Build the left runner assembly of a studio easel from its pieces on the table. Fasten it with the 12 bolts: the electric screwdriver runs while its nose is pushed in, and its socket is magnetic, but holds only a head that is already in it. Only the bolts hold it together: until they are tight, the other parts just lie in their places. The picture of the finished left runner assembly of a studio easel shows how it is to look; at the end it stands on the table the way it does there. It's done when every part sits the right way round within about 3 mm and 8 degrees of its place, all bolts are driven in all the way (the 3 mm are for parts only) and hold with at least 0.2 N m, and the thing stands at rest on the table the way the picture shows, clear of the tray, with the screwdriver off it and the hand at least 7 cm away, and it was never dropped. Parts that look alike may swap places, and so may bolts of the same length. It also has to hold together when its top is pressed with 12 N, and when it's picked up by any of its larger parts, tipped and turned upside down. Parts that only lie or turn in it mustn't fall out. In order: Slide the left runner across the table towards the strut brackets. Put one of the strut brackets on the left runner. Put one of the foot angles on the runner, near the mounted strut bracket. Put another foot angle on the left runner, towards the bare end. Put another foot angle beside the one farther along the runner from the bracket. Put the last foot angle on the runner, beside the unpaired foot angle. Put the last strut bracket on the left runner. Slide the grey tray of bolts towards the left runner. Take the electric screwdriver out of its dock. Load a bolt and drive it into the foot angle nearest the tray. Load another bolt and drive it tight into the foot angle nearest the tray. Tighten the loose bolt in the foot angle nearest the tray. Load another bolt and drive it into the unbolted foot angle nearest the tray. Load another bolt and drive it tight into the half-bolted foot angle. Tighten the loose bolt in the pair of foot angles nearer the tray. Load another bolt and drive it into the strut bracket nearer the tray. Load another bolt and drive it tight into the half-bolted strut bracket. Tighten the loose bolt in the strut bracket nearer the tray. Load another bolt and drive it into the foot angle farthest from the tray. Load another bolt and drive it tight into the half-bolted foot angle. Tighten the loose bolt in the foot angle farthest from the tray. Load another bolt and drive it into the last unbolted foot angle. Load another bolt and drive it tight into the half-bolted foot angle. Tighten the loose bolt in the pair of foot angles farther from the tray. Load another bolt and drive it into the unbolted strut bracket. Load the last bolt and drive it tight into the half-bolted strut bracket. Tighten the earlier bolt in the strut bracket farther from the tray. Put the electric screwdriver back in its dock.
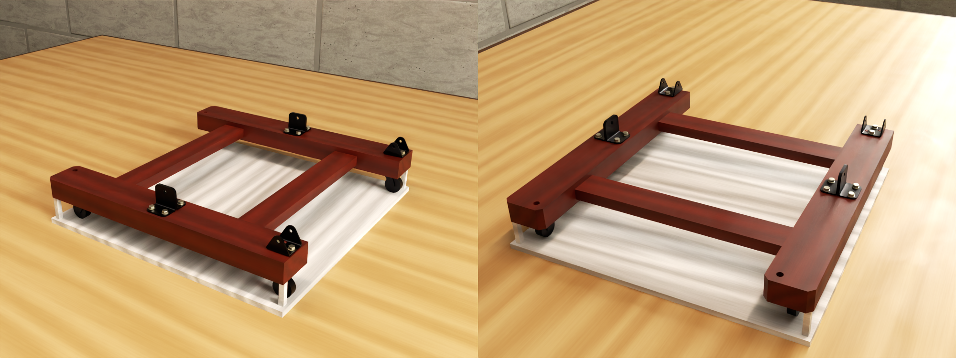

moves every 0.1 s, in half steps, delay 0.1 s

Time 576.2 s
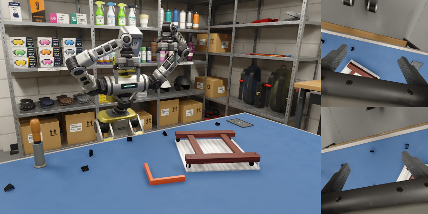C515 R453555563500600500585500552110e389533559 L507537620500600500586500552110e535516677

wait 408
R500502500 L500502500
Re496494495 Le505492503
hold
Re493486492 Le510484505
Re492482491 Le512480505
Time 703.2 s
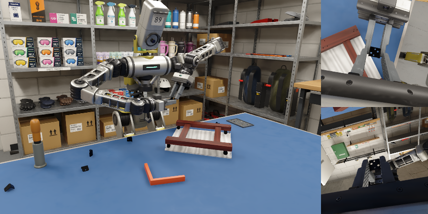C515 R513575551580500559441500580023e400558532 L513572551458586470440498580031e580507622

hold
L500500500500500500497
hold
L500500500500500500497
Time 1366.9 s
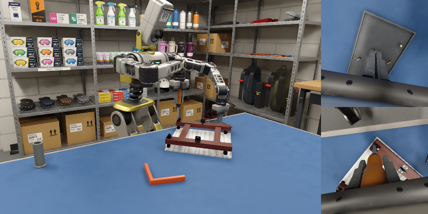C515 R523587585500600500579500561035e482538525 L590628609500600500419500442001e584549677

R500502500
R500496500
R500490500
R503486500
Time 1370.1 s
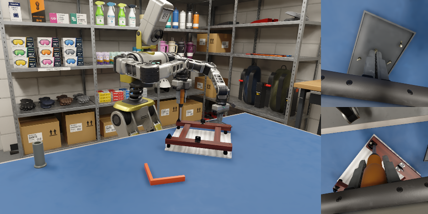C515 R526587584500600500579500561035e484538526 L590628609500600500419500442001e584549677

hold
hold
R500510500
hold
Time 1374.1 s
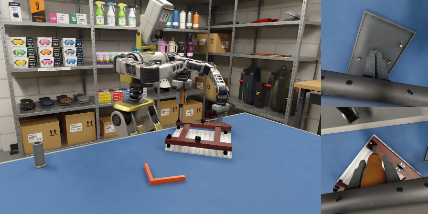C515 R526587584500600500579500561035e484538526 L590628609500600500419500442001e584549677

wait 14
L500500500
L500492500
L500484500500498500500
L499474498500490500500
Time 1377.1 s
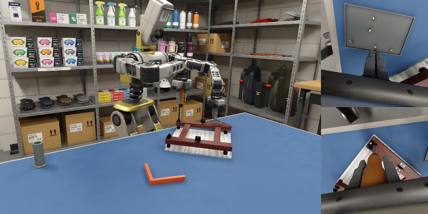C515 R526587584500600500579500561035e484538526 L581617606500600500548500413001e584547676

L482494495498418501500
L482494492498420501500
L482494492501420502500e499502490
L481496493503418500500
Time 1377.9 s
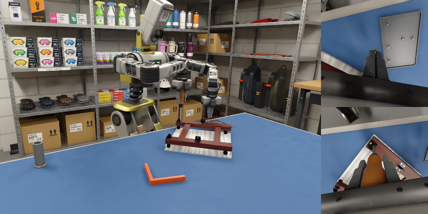C515 R526587584500600500579500561035e484538526 L572614603498600505598501518001e583550672

R500502500 L477492498530426516500
R500496500 L476490500534428524500
R500486500 L473492500535430531500
R500474500 L470492497532432536500
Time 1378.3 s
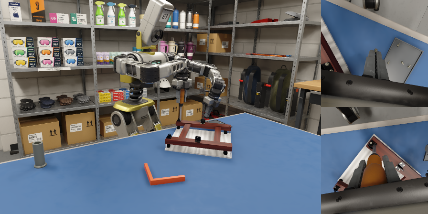C515 R526586584500600500579500561035e484538526 L567612603476594522572502569001e582551663

R501460502 L471490494526432539500
R510458505 L471488491520432544500e495522512
R522460507 L473486487514434546500
R540466513 L474486483507434547500
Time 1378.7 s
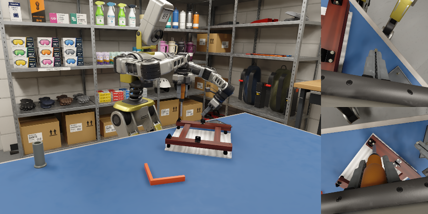C515 R528578585500600501579500561035e485534527 L560610601437576516527502596001e580556662

R557472519 L476486481502432548500
R571474523 L480486480495432549500
R576476524 L483484478488434547500
R572478522 L487484479486440542500
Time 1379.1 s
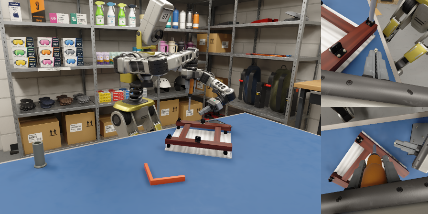C515 R541572589499600501579500561035e493530534 L555606597415547477475502597001e578565674

R562482520 L490488482486446536500e477528574
R543488516 L494492487488460526500
R524492509 L496496493492476515500
R510494502 L497498497495490507500
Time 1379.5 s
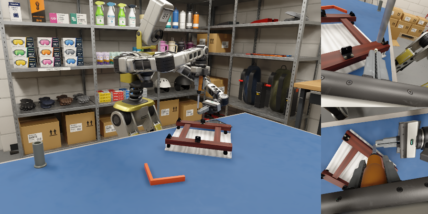C515 R553569593499600501579500561035e502527543 L554604593421524444442500581001e574572689

R503498500
L500500500500500500500
hold
R500498500
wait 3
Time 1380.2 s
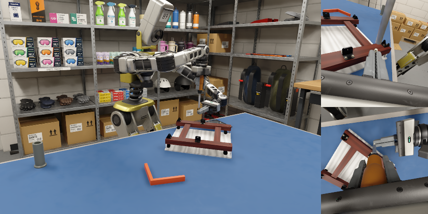C515 R554568593500600501579500561035e502527544 L553604593422521441440500580001e573573691

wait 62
R500500500
R499504498
R497510500
R497514500
R499516498
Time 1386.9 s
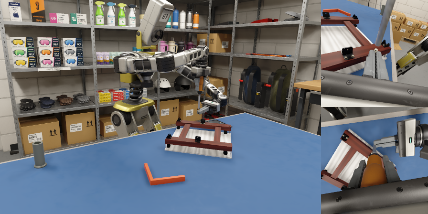C515 R553570593500600500579500561035e502527544 L553604593422521441440500580001e573573691

R499512498
R500510500
R500506500
R500506500
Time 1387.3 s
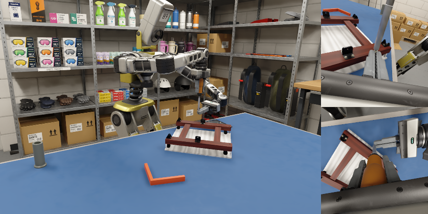C515 R553573593500600501579500561035e502529543 L553604593422522441440500580001e573573691

hold
R500506500
hold
R501506502
R500508503
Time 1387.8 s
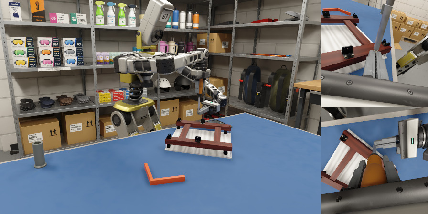C515 R553573593500600501579500561035e502529543 L553604593422522441440500580001e573573691

R498508501
R500508500
R500510500
R500510500 L500496500
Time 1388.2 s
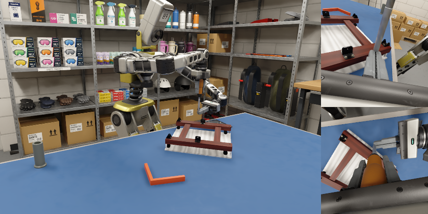C515 R554574593500600501579500561035e502529543 L553604593422522441440500580001e573573691

hold
R500504500
R500500500
R500496500
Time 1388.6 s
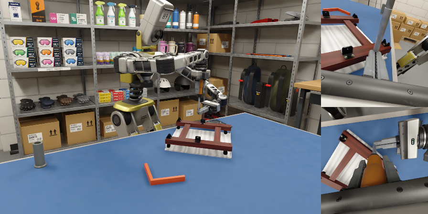C515 R554574593500600501579500561035e502530543 L553604593422522441440500580002e573573691

R500496500
hold
hold
hold
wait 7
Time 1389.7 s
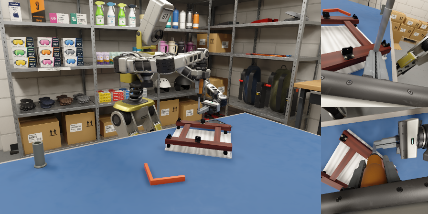C515 R554573593500600501579500561035e502529543 L553604593422522441440500580001e573573691

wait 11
L500498500500500500514
L500498500500500500508
hold
hold
hold
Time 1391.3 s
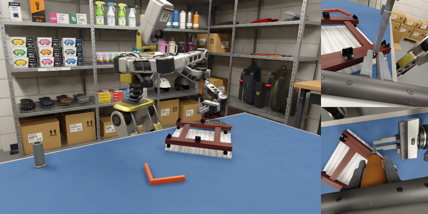C515 R554573593500600501579500561035e502529543 L553604593422522441440500580009e573572691

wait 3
R500496500
R500492500
R501488502
R500484503
R498482501
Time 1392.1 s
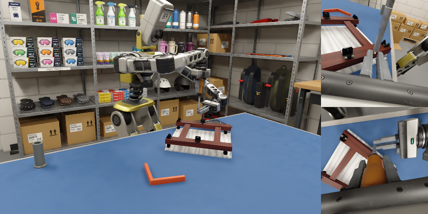C515 R554572593500600501579500561035e502529543 L553604593422522441440500580009e573573691

R500482500
R500484500
R500488500
hold
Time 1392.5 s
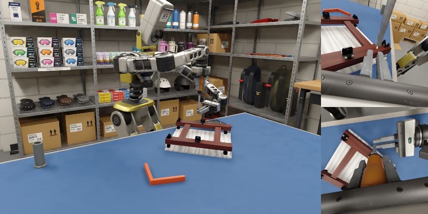C515 R554569593500600501579500561035e502527544 L553604593422522441440500580009e573573691

hold
R500498500
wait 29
R498500491 L504500505
R496500480 L512498511502500499505
R494502457 L528502520506502489500
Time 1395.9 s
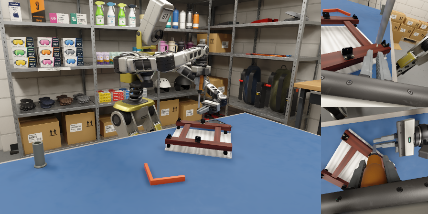C515 R553568593500600501579500561035e502527543 L554604593422522441440500580009e573572691

R492504436 L545510530514508477500
R487508416 L556522536524514463500
R485508404 L564530540533518450500
R484506403 L572536543537520439500
